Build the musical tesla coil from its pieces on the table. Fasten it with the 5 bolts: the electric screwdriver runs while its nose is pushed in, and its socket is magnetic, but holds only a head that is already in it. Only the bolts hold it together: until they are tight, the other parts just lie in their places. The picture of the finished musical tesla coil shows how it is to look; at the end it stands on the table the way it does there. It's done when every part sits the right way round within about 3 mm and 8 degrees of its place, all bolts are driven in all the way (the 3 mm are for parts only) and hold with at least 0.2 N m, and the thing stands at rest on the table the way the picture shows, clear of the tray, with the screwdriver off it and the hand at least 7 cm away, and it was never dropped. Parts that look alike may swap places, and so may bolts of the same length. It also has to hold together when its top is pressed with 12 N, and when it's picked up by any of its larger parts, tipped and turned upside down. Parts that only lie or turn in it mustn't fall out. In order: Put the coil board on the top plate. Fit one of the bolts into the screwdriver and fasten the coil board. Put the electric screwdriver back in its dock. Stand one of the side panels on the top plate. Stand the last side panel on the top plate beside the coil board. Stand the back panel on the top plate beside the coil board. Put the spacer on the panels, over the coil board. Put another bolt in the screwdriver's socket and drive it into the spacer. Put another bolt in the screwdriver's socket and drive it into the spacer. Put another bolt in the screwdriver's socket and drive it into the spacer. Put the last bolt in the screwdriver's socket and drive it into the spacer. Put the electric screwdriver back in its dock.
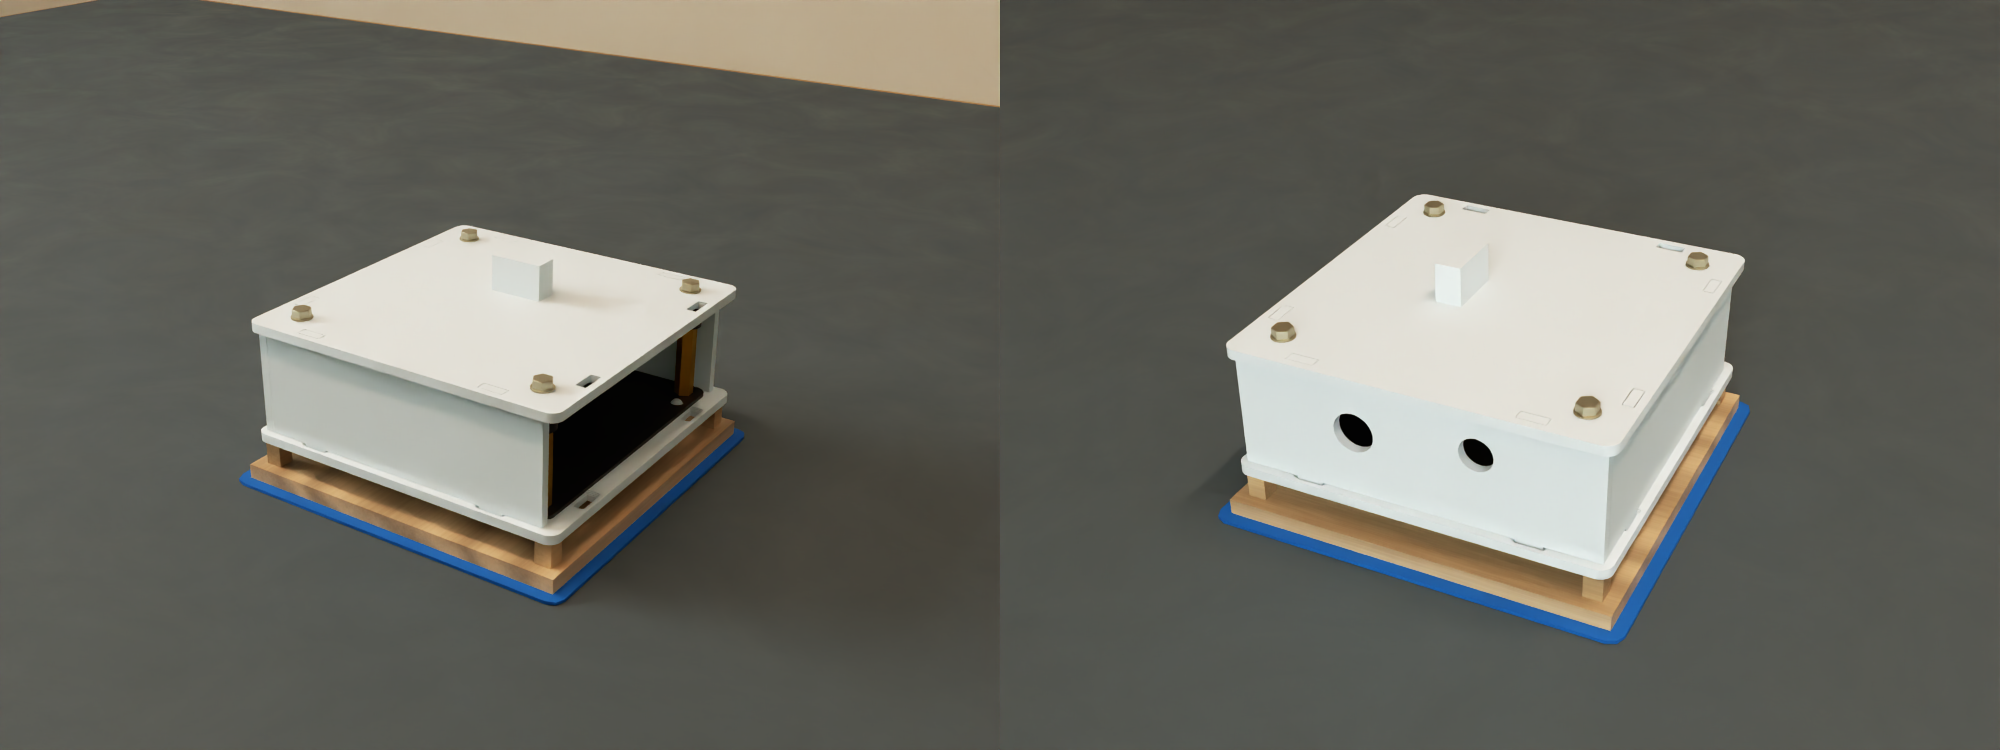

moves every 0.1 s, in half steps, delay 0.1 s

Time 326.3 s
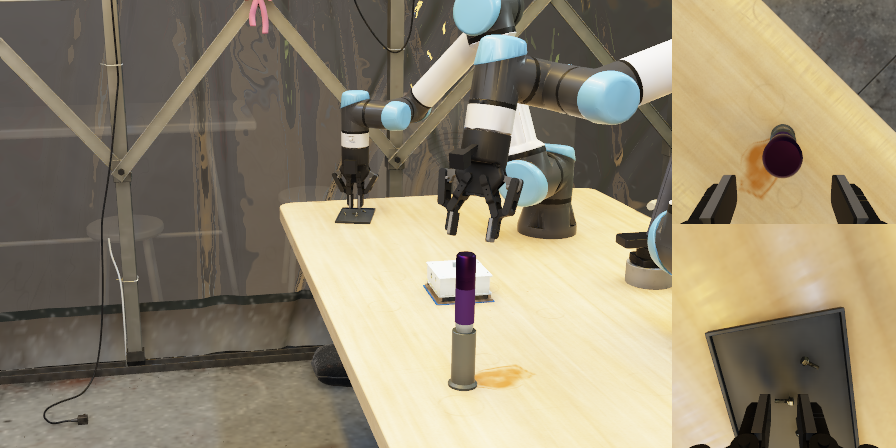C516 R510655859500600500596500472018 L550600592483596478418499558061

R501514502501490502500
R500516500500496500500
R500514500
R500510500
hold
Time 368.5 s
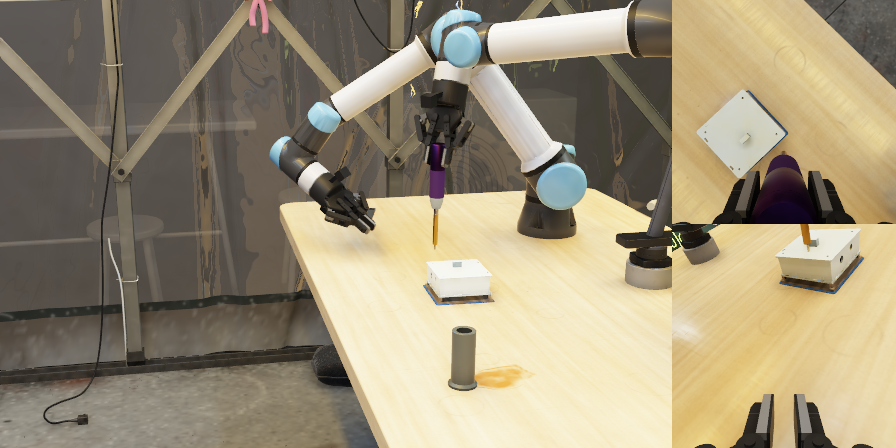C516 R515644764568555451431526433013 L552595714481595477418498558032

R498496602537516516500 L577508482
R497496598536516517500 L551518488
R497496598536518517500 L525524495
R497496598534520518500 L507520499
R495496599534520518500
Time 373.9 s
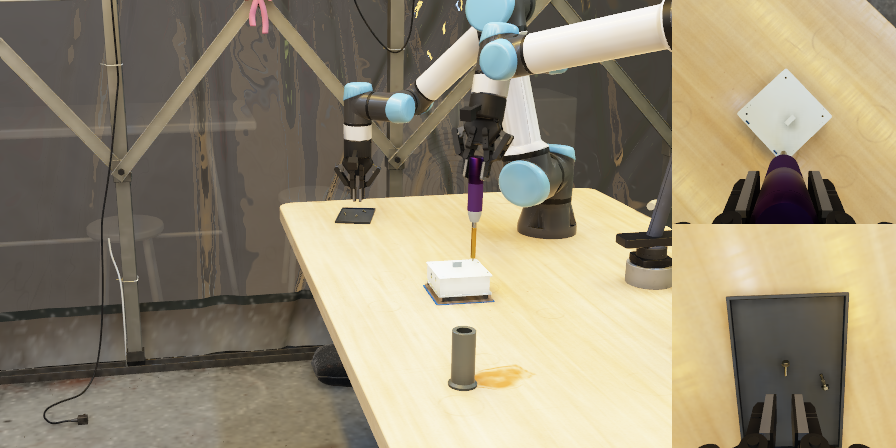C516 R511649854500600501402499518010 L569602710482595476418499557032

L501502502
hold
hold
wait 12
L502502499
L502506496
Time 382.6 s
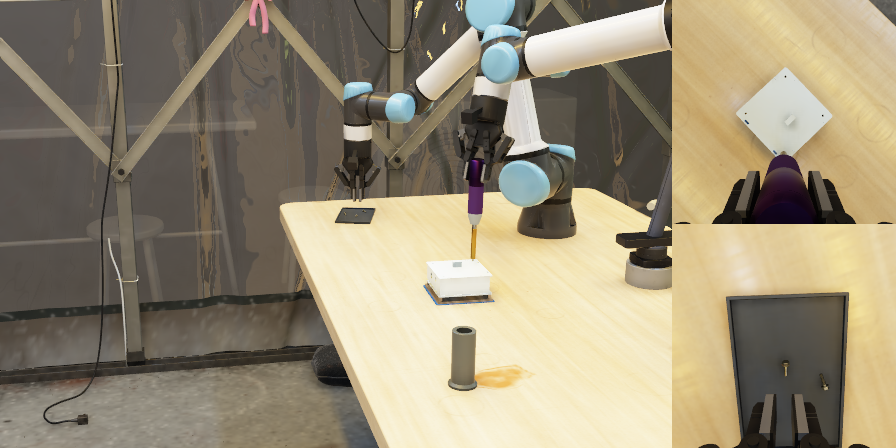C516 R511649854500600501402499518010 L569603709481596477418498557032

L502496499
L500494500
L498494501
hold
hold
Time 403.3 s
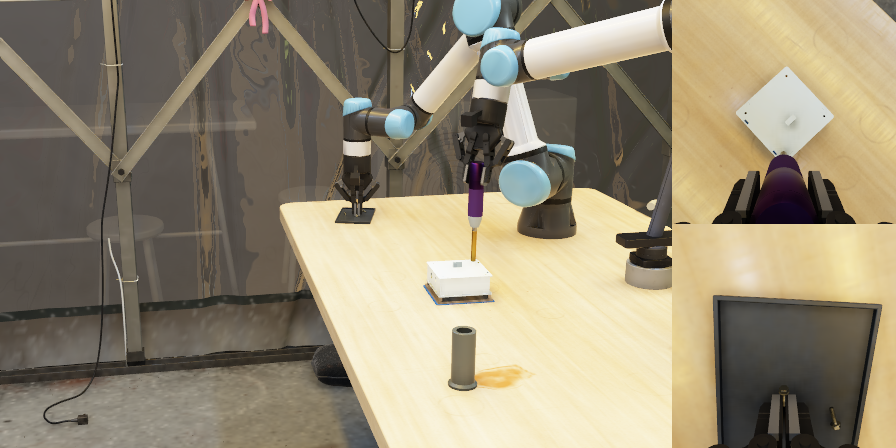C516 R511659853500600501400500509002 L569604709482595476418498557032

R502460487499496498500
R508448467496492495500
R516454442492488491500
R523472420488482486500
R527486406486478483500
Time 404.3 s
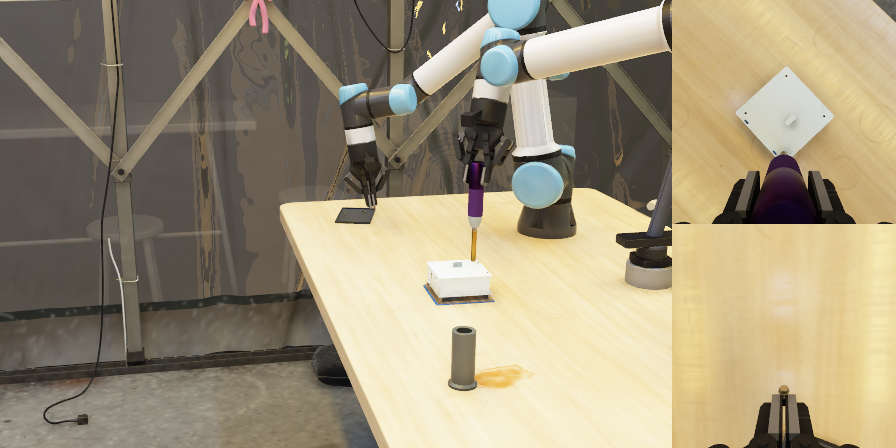C516 R520646820518598488403515482002 L569604709482595476418498557032

R526490399480478486500
R526492399480480486500
R526490399480480488500
R526490399478480487500
R528490400478482487500
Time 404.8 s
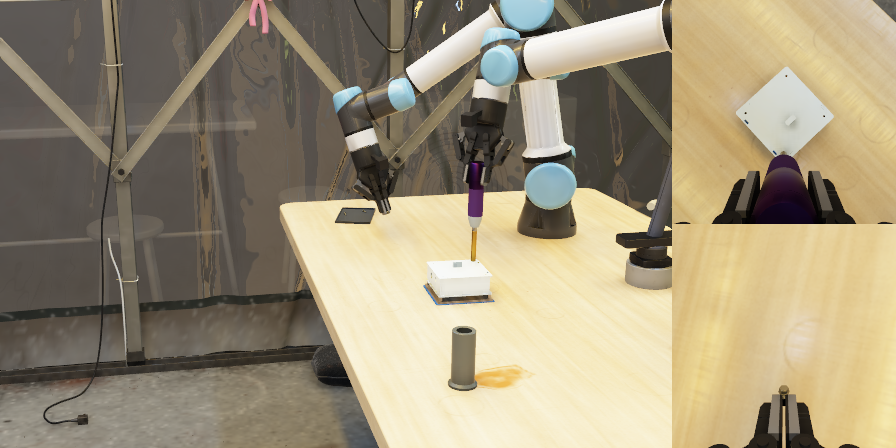C516 R527642792532592478411522460002 L569604709482595476418498557032

R529490399477482488500
R528488400477482491500
R528488400475482490500
R528488400475482490500
R526488401475484490500
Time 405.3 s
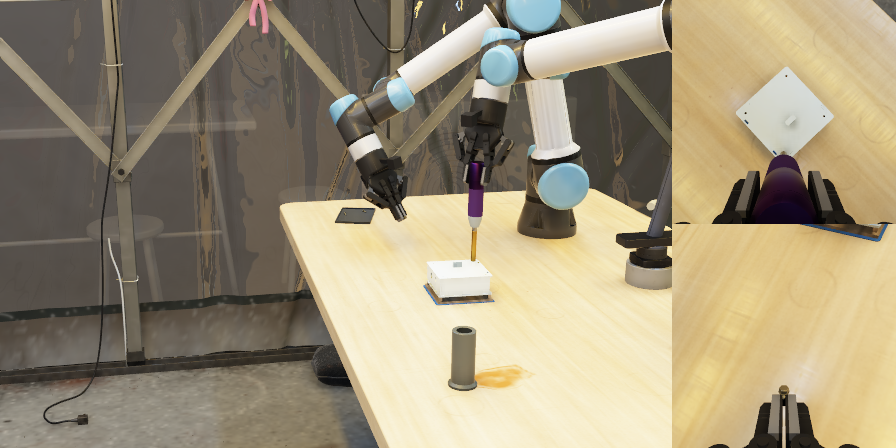C516 R535639765546583468422520441002 L569604709482595476418498557032

R525488400475484490500
R526488399474484491500
R525488400474486491500
R528488400474486491500
R529490402474488491500
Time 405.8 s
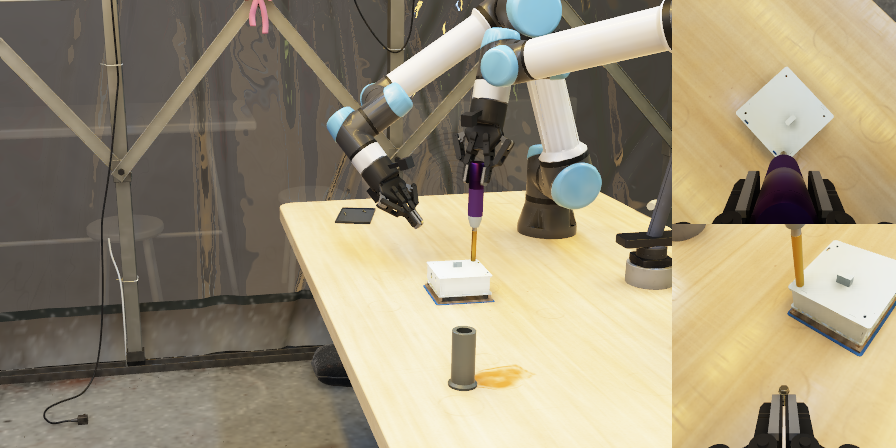C516 R542636738558570459434512426002 L569604709482595476418498557032

R530494406474490494500
R533510419479492494500
R541528434486494496500
R542540454
R538542468
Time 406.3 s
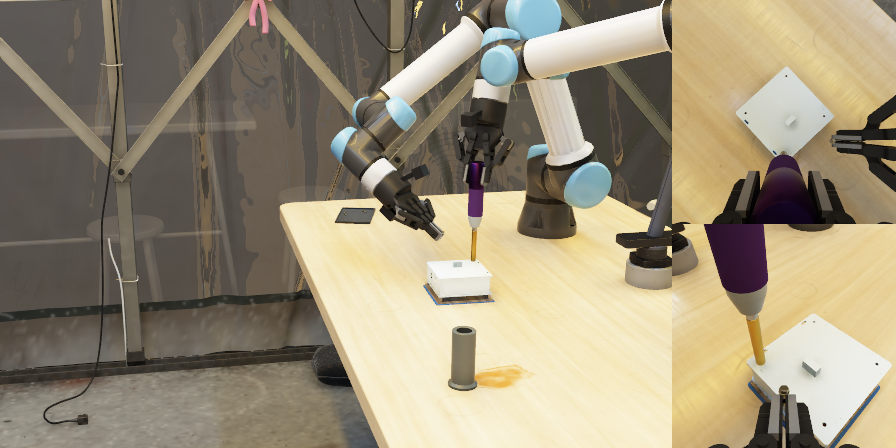C516 R551637715567559454443501418002 L569604709482595476418498557032

R527540479
R512530492
R503524497
R502516499
R503510500
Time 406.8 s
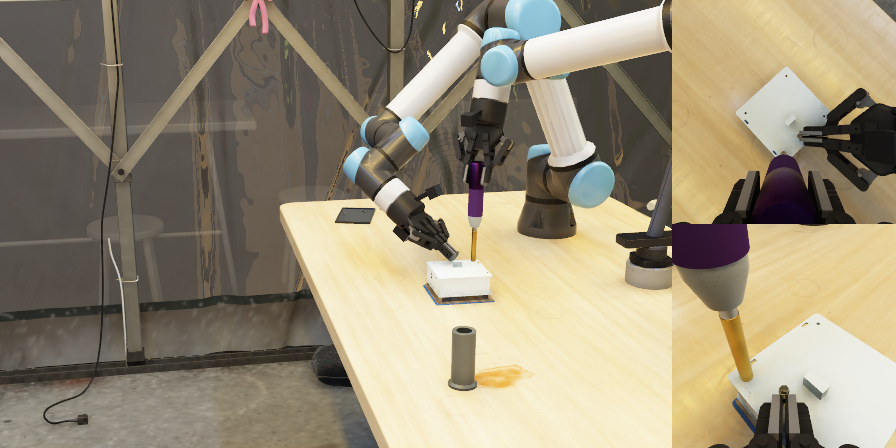C516 R557646710567558453442500418002 L569604709482595476418498557032

hold
hold
hold
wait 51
L500504500
L502496499
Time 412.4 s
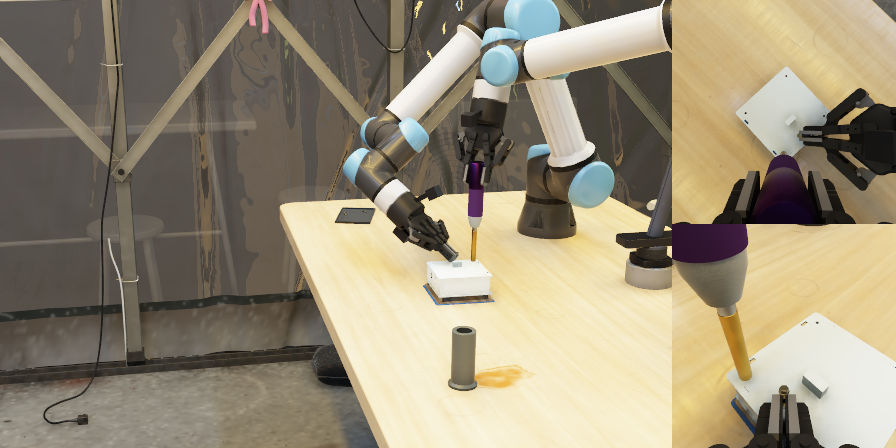C516 R557646710567558453442500418002 L569604709482595476418498557032

L502490499
L502484499
L500472500
L498464501
R498498501500500500500 L491460502
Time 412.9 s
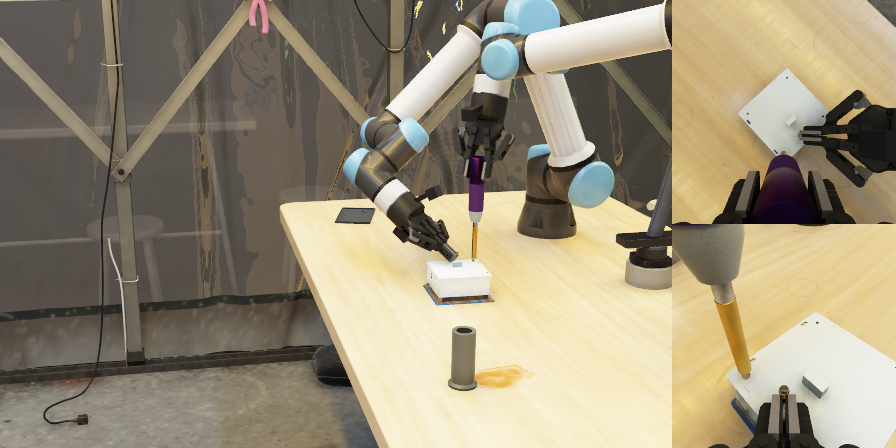C516 R557646710567558453442500418002 L569601709482595476418499557032

R491488505497500497500 L481460503
R465488514492500488500 L457474508
R437500525485500479500 L429490513
R417508532481500472500 L412500517
R409508533478498468500 L413502519
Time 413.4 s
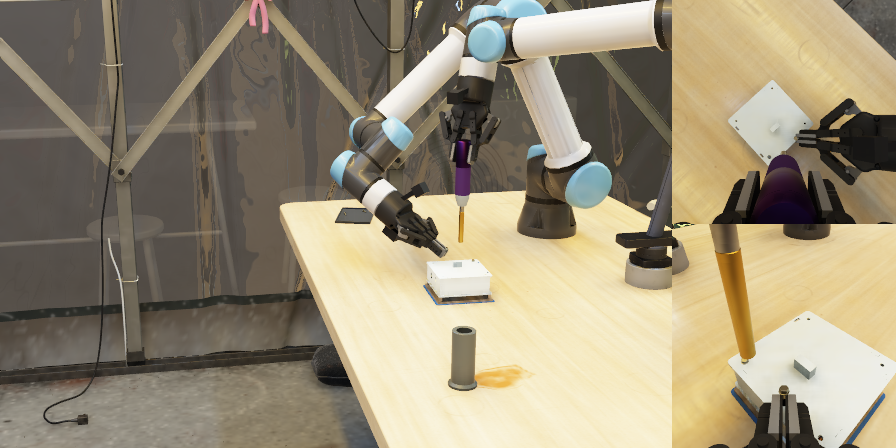C516 R550644713570550449442499419002 L560593711482595476418499557032

R411508534478498468500 L412502517
R421508531481500472500 L412502517
R444512521486500480500 L415500517
R468518512491500487500 L424504515
R485514505 L447508511
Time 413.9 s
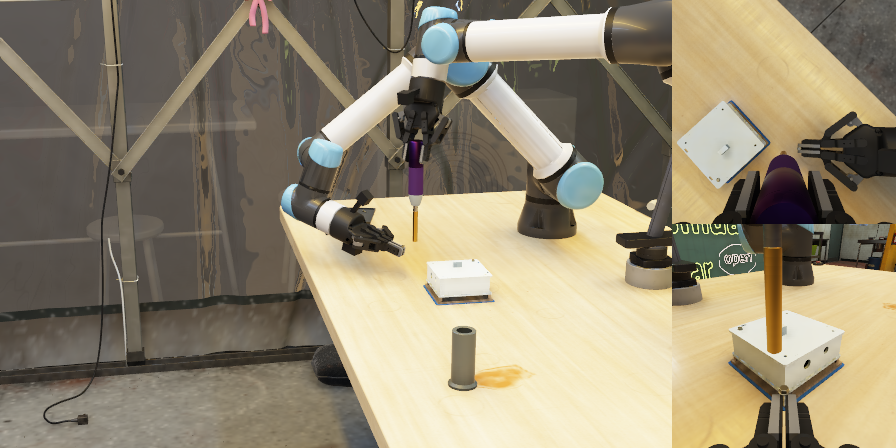C516 R529647721579523444442499418002 L536594716483596476418500557032

L471516506
L490512503
hold
hold
hold
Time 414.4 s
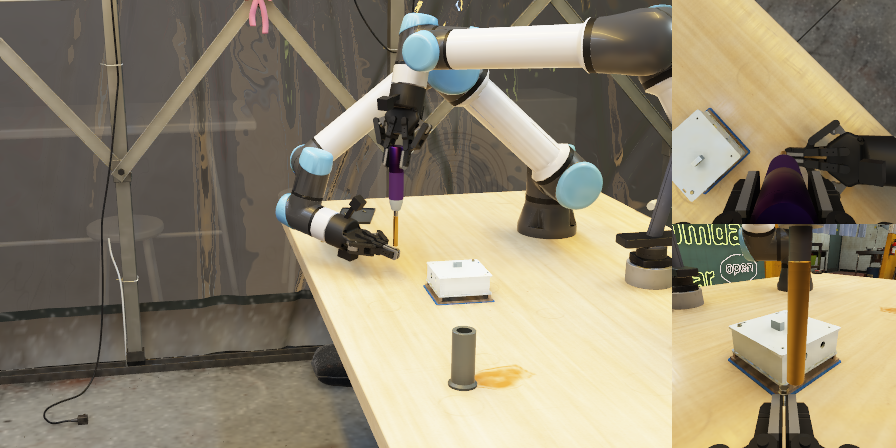C516 R527649722580520443442500419002 L528597718482595476418499557032

hold
L500498500
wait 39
L501498502
L507504505
L511506507
L507504505
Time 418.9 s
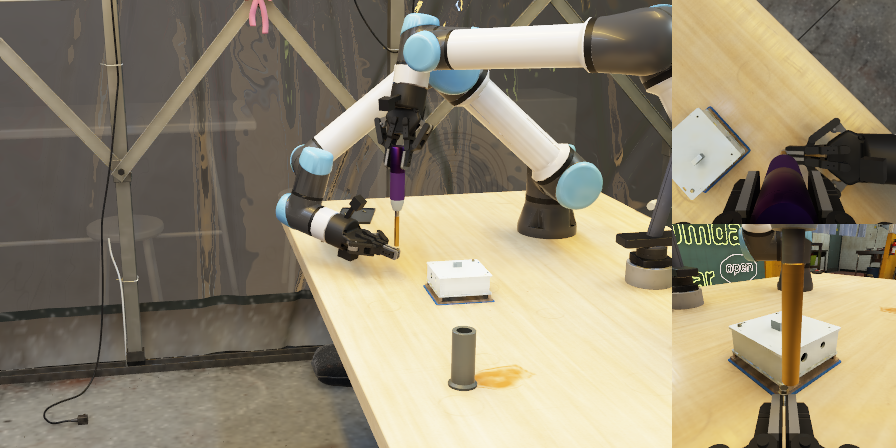C516 R527649722580520443442500419002 L529598718482595476418499557032

R500498500
hold
hold
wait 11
L500500500
L500502500
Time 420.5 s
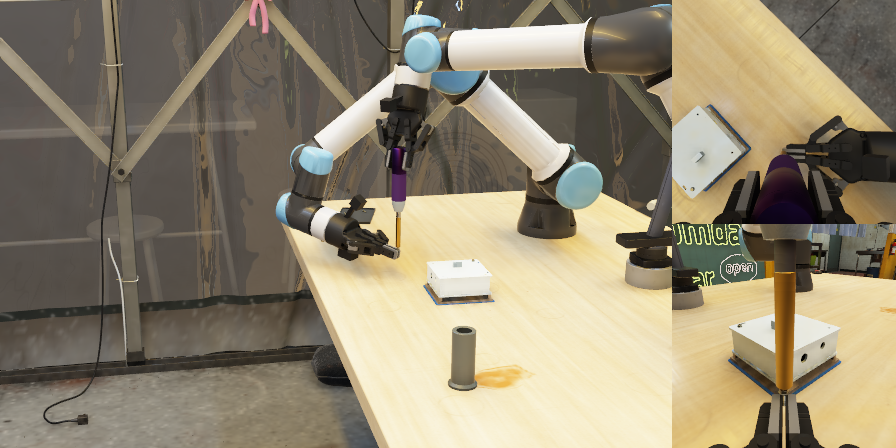C516 R527648722580520443442500419002 L530598719482595476418499557032

L500502500
L500502500
hold
L497500500
L494500500
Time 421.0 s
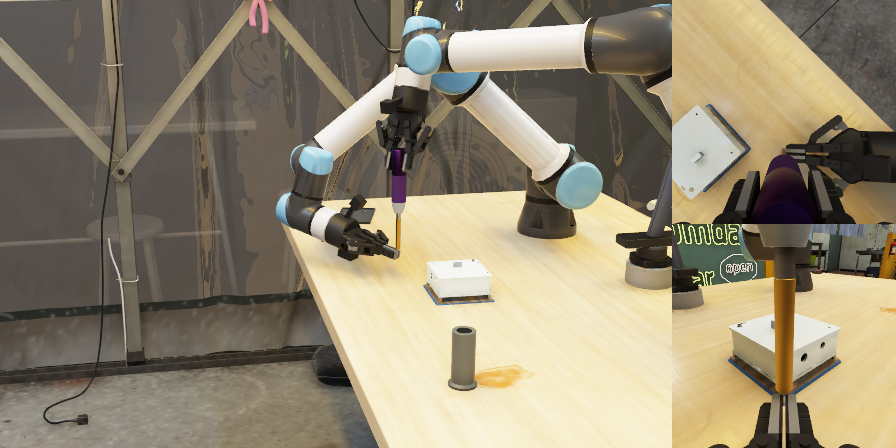C516 R527648722580520443442500419002 L530599719482595476418499557032

L497500497
L503500495
L506500498
L507500502
L504500505
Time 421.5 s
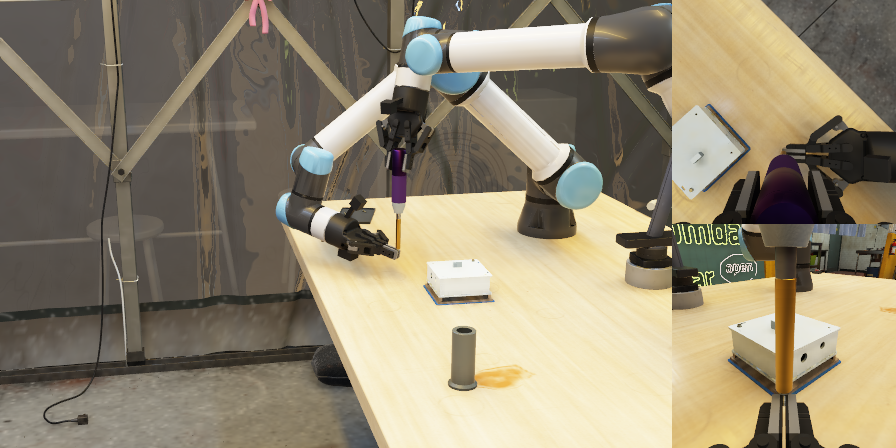C516 R527648722580520443442500419002 L530599718482596477418498557032

L501502507
L497502505
L494500502
L496500498
L497500497
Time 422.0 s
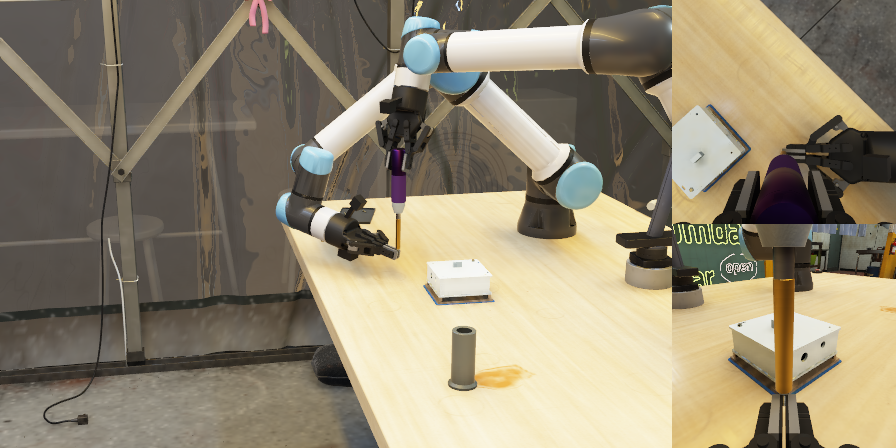C516 R527649722580520443442500419002 L529599719482595476418500557032

L500500494
L502500496
L504500499
L504500502
L503500503
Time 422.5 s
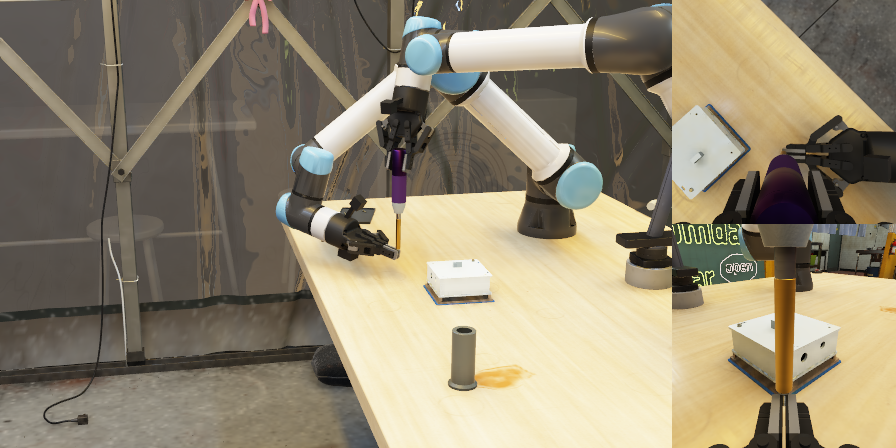C516 R527649722580520443442500419002 L530599718482595477418498557032

L500500503
L497500503
hold
hold
L502500499
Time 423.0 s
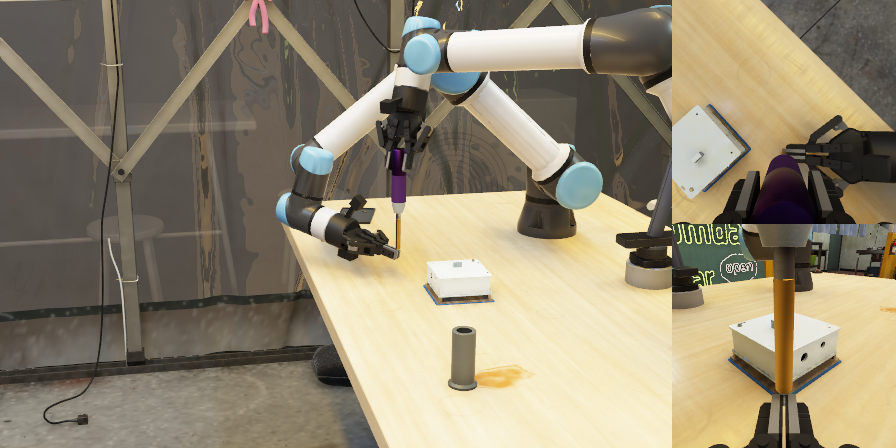C516 R527649722580520443442500419002 L529599719482595476418499557032

hold
hold
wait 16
L500502500
L500506500
L500512500
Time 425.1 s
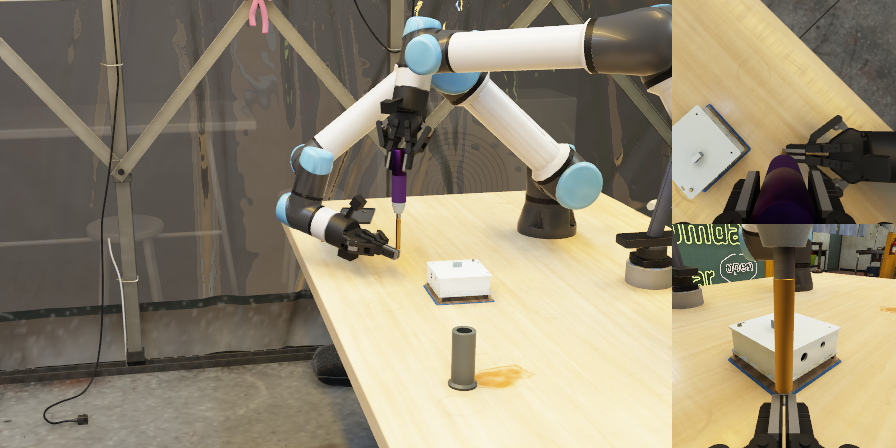C516 R527649722580520443442500419002 L530599719482595476418499557032

L500512500
hold
hold
hold
L500500500
